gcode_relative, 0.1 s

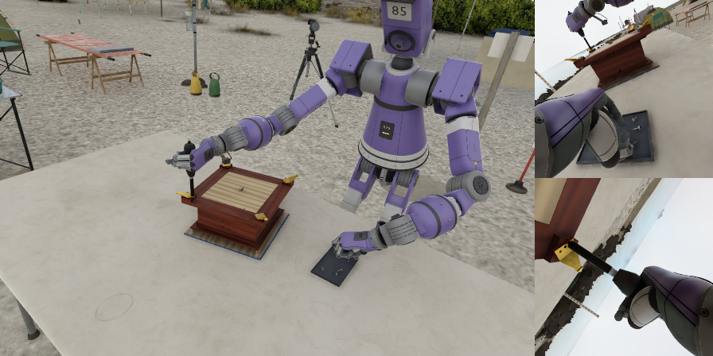R 754 -400 270, 63 -77 -11, 77 63 -8, 0, tips 12 50 118, 20 32 117, 7 41 73, -10 38 70. L 488 100 26, -11 -19 -98, -39 91 -14, 3, tips 18 -34 107, 18 -60 108, 7 -43 74, -10 -40 66. Base. Camera 1339 376 763, -71 -50 -49, -61 79 7

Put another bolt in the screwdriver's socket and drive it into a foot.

T1 G91 G1 X-0.2 Y-0.8 Z2.1
